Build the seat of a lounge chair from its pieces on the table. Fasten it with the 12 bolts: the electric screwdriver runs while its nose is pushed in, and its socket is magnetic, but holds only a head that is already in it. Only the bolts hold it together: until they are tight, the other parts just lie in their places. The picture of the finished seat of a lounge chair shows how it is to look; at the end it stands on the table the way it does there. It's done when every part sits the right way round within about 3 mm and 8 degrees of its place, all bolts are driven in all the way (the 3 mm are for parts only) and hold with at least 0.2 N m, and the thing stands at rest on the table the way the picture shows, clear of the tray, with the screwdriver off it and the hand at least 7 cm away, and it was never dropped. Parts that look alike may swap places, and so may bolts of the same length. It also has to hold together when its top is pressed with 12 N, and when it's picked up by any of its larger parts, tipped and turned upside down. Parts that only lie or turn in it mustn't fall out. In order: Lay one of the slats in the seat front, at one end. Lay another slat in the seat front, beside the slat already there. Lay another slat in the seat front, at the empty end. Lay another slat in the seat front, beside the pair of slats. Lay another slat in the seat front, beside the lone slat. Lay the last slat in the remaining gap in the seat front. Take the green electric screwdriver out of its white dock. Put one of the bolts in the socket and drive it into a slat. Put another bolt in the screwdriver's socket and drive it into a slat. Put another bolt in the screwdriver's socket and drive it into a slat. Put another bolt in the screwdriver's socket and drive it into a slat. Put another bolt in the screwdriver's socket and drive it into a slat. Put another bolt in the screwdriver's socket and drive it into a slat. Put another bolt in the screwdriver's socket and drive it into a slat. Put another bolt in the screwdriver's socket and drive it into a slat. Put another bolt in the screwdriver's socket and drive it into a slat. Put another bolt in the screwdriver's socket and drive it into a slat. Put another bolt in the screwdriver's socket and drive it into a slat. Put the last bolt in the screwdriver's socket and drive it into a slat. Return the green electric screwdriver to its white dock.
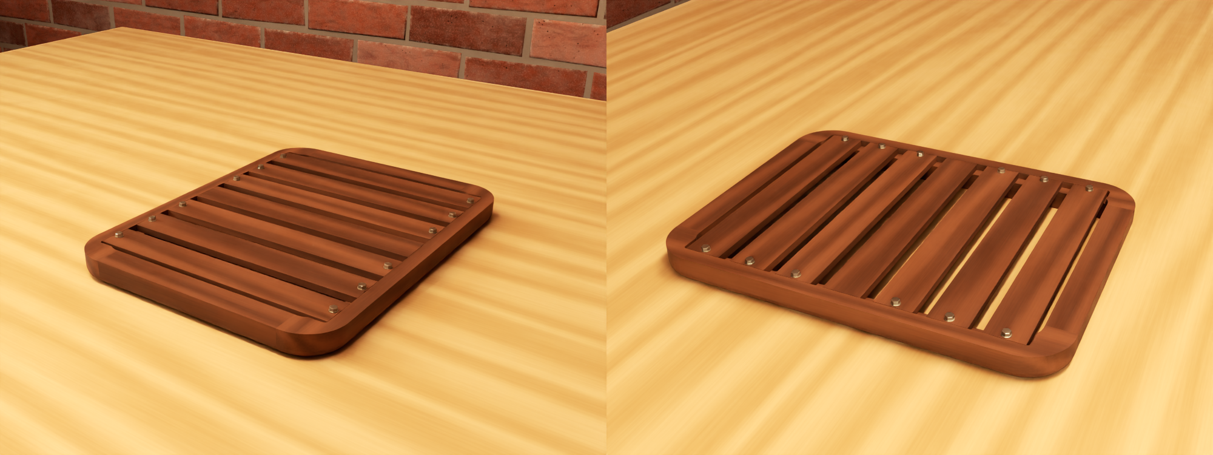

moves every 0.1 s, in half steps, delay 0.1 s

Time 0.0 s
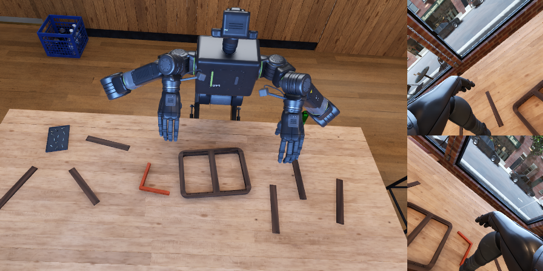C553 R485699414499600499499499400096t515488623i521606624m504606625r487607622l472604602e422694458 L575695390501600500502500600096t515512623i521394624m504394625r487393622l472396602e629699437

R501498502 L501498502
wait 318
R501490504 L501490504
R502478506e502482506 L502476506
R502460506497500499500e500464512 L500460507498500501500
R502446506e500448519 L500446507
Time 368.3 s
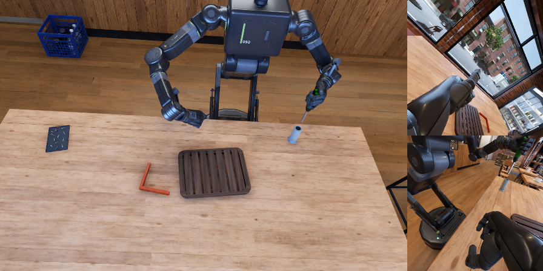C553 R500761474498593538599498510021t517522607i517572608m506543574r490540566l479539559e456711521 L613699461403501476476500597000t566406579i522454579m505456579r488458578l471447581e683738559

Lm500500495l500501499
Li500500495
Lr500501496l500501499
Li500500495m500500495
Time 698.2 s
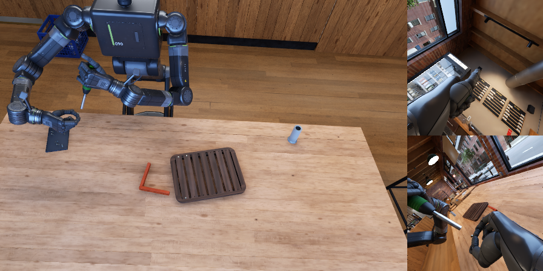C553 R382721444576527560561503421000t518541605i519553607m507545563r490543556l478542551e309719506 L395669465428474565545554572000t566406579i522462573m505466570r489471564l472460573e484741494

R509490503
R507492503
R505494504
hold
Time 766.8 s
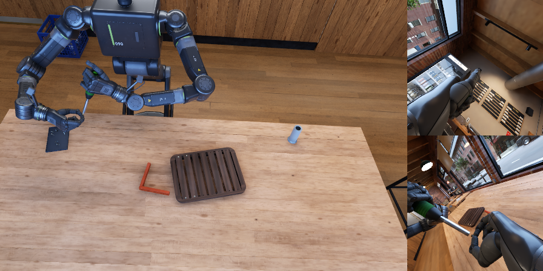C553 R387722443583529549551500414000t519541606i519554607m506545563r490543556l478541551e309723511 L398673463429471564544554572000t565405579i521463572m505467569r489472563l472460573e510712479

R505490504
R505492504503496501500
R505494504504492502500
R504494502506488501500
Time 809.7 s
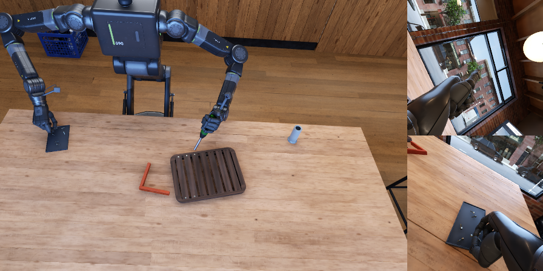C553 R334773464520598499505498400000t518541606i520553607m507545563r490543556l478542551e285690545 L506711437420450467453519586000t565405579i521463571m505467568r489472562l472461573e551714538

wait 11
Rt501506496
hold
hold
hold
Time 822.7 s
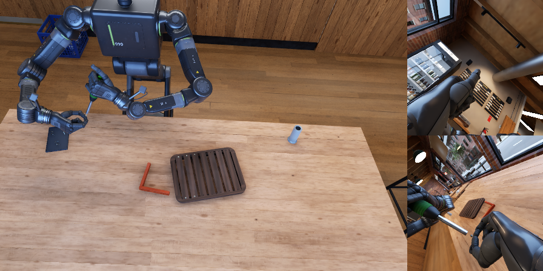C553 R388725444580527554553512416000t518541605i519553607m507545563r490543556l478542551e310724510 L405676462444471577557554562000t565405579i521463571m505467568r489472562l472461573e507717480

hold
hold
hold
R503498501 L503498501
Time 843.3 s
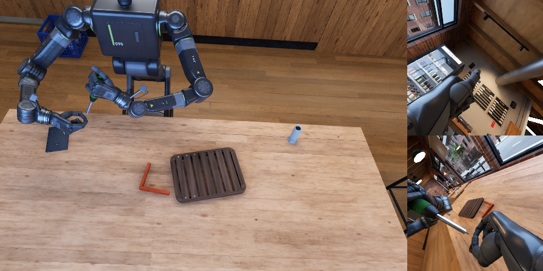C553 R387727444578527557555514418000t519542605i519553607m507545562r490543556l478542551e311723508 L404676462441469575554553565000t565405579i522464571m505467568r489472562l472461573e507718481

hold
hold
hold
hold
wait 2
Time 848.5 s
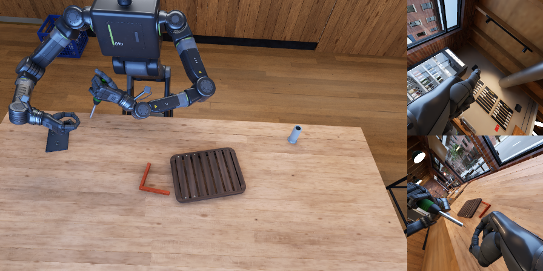C553 R379727442578527557555514418000t519542605i519553607m507545563r490543556l478542551e310722508 L408678458436468570550551570000t565405579i522464571m505467568r489472562l472461573e510718482

R450526526496530534500t498492502i499507501m500499509r500499506l501498507 L582524439508468495500
R438532533496536541500t499491502i499507501m500500507r500499504l500499505 L584518438508468495500
R431534533495540544500m500500506 L583518436510468493500
R433536532495540544500t500498500m500499504r500500502l500500502 L578522437510466493500
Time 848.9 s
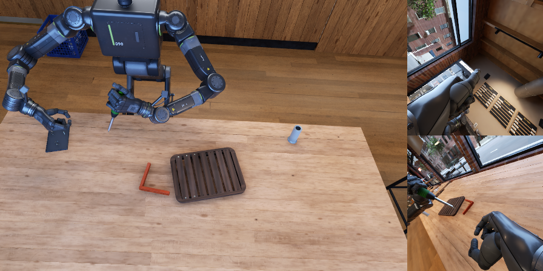C553 R366734447579550536528523407003t518534606i518560608m507544572r490541562l478540557e296712525 L425683443420467550534544583000t565405579i522464571m505467568r489472562l472461573e524718491

R437536532495540544500r500500502 L578522437508466495500
R435536533496540545500r500500502l500500502 L579524439508466495500
R434536531495540547500r500500502 L579522439508466495500
R435534528495538547500 L578526440510466493500
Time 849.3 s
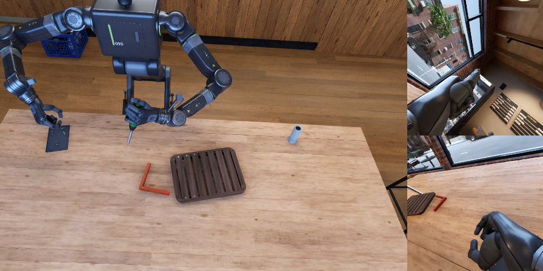C553 R353743453566573514494524403003t518533606i518560608m507543574r490541564l478540559e287695538 L439688429409468527515537592000t565405579i522464571m505467568r489472562l472461573e531718498

R438532529495538544500r500499501 L575522439510468493500
R436534530495540544500r500499501 L575522439510468493500
R435538533495540544500 L575522439510466493500
R434546531495540547500 L576526438510466493500
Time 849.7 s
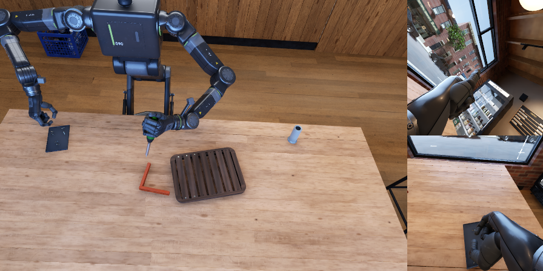C553 R341751458543590497463515408003t518533606i518560608m507543574r490540566l478540559e285684544 L453693416404471504495530595000t565405579i522464571m505467568r489472562l472461573e534718502

R438554529495540544500 L575526439510466493500
R443562526494538542500 L576526441510466493500
R462558518497526528500 L576522441510466493500
R484546508499512513500 L575518439510466493500
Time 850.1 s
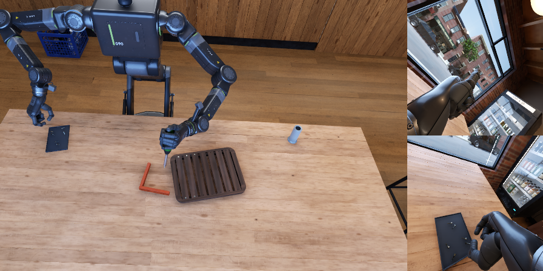C553 R330763462517598487441500419003t518533606i518560608m507543574r490540566l478540559e285689544 L468699402405476480474524594000t565405579i522464571m505467568r489472562l472461573e535719504

R497530502501504504500 L574518437511466495500
R502516499 L572520438510466493500
R502508499 L572522438510466493500
R502504499 L572522438510466493500
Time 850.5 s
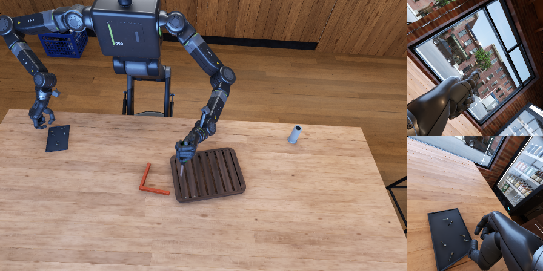C553 R330767462515598487440499420003t518533606i518560608m507543574r490540566l478540559e286693543 L482704388411481458455519587000t565405579i522464571m505467568r489472562l472461573e533721503

L569522438510466493500
L565522438510466493500
L561532441510468493500
L557542448508472495500
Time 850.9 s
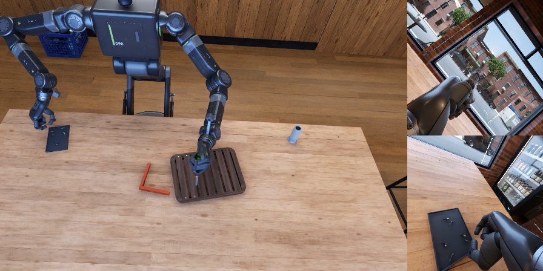C553 R330767462515598487440499420003t518533606i518560608m507543574r490540566l478540559e286694543 L496710375422488438437516576000t565405579i522464571m505467568r489472562l472461573e528723499

L539544465507480496500
L518536484
L505524497
R499498503 L501514502
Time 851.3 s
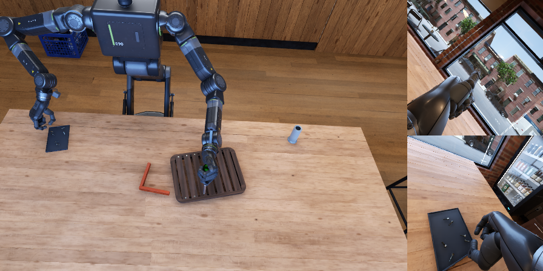C553 R330767462515598487440499420003t518533606i518560608m507543574r490540566l478540559e286694543 L502718369428491432431515571000t565405579i522464571m505467568r489472562l472461573e523725496

L499506503
L499502503
L499498503502500499500
hold
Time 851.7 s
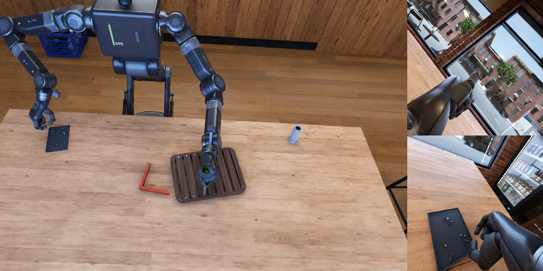C553 R330768462515598487440499420003t518533606i518560608m507543574r490540566l478540559e286694543 L501719370428491432431515571000t565405579i522464571m505467568r489472562l472461573e522725496

L501496502
hold
hold
hold
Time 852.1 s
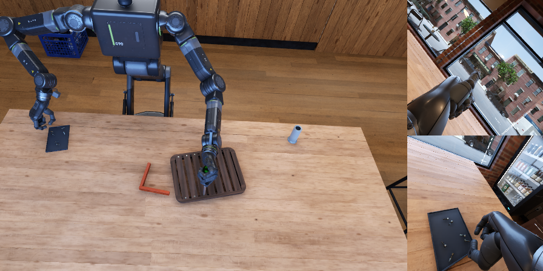C553 R330768462515598487440499420003t518533606i518560608m507543574r490540566l478540559e286693543 L501719370428491432431515571000t565405579i522464571m505467568r489472562l472461573e522725496

hold
hold
hold
hold
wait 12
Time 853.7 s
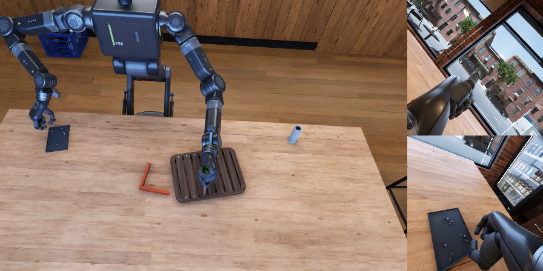C553 R330768462515598487440499420003t518533606i518560608m507543574r490540566l478540559e286693543 L501719370428491432431515571000t565405579i522464571m505467568r489472562l472461573e522725496

hold
hold
hold
hold
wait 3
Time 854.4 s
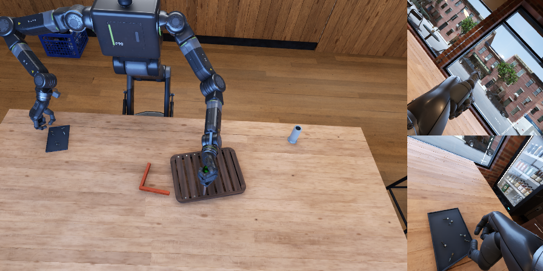C553 R330768462515598487440499420003t518533606i518560608m507543574r490540566l478540559e286693543 L501719370428491432431515571000t565405579i522464571m505467568r489472562l472461573e522725496

hold
hold
hold
hold
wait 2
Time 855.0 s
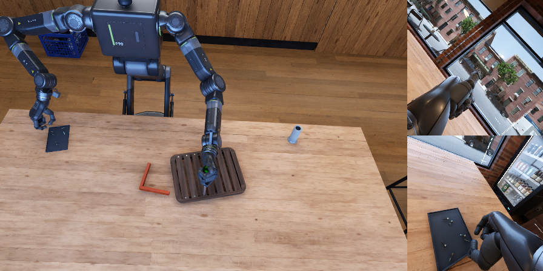C553 R330768462515598487440499420003t518533606i518560608m507543574r490540566l478540559e286693543 L501719370428491432431515571000t565405579i522464571m505467568r489472562l472461573e522725496

hold
hold
hold
hold
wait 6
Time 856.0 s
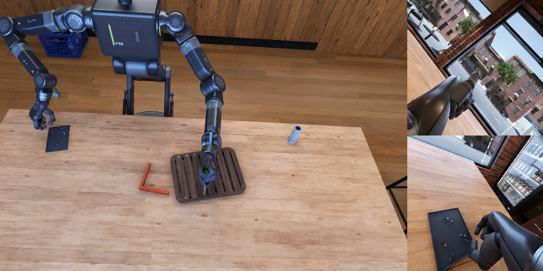C553 R330768462515598487440499420003t518533606i518560608m507543574r490540566l478540559e286693543 L501719370428491432431515571000t565405579i522464571m505467568r489472562l472461573e522725496

hold
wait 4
L498500501
L497502502
L497502502
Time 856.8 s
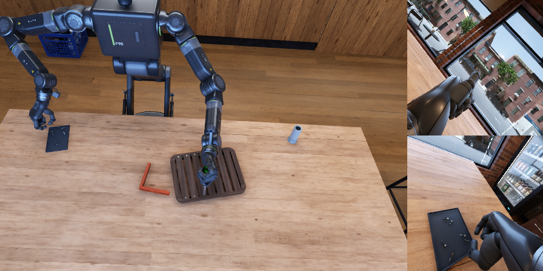C553 R330768462515598487440499420003t518533606i518560608m507543574r490540566l478540559e286693543 L501720369428491432431515571000t565405579i522464571m505467568r489472562l472461573e522725496

L497500502
L498500501
L500502500
hold
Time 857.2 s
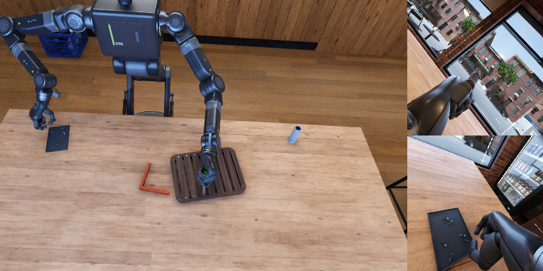C553 R330768462515598487440499420003t518533606i518560608m507543574r490540566l478540559e286693543 L501721369428491431431515571000t565405579i522464571m505467568r489472562l472461573e522726496

L501500502
hold
hold
hold
